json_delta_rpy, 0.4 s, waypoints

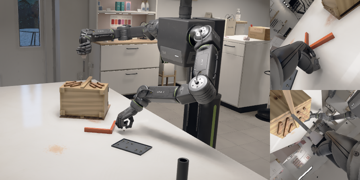R 527 -283 324, 86 48 -17, -50 83 -22, 0, tips 14 41 101, 18 46 104, 4 30 98, -11 39 103, -23 39 90. L 434 98 9, 0 1 -100, -95 30 0, 3, tips 15 -28 91, 15 -51 92, 5 -37 63, -9 -34 56, -18 -33 50. Base. Camera 1152 1484 622, -47 -84 -26, -88 48 4

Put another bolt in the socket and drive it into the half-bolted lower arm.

{"right": {"position": {"x": -0.3, "y": 0.0, "z": 0.6}, "rotation": {"roll": -0.1, "pitch": 0.2, "yaw": 0.0}, "thumb": {"thumb_x": 6.0, "thumb_y": 16.0, "thumb_z": -8.0}, "index": {"index_x": -1.6, "index_y": -17.7, "index_z": -9.3}, "middle": {"middle_x": 0.0, "middle_y": -1.0, "middle_z": -0.5}, "little": {"little_x": -0.4, "little_y": -1.6, "little_z": -0.7}}, "left": {"position": {"x": -0.5, "y": -1.0, "z": -8.9}, "rotation": {"roll": 0.0, "pitch": 0.0, "yaw": -0.1}, "thumb": {"thumb_x": 0.4, "thumb_y": 0.6, "thumb_z": -0.3}, "index": {"index_x": 0.0, "index_y": -0.1, "index_z": 0.0}, "middle": {"middle_x": 0.0, "middle_y": -0.3, "middle_z": 0.3}, "ring": {"ring_x": -0.2, "ring_y": 0.0, "ring_z": -0.4}, "little": {"little_x": 0.1, "little_y": 0.0, "little_z": 0.1}}, "base": {"forward": 0.0, "left": -0.2, "turn_left": 0.0}}
